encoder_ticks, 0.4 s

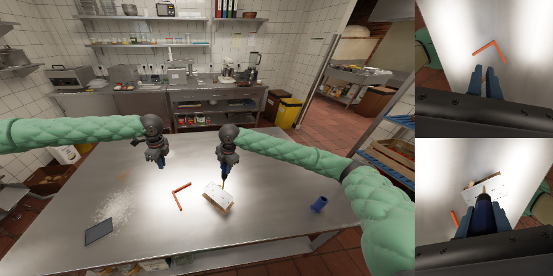R joints 59 47 -65 126 73 -103 133, 609 -161 1006, 0 0 -100, -87 -49 0, 32. L joints 95 47 -99 125 89 -84 148, 619 139 1063, 0 0 -100, 94 -34 0, 9. Torso joints 756. Camera 152 -11 1532, 81 -10 -58, -13 -99 0
2718,2584,1313,3479,2882,880,3559,32,3125,2586,922,3469,3059,1097,3728,9,756

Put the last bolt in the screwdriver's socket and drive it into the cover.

2717,2583,1312,3478,2880,880,3559,22,3125,2586,922,3469,3059,1097,3727,10,756
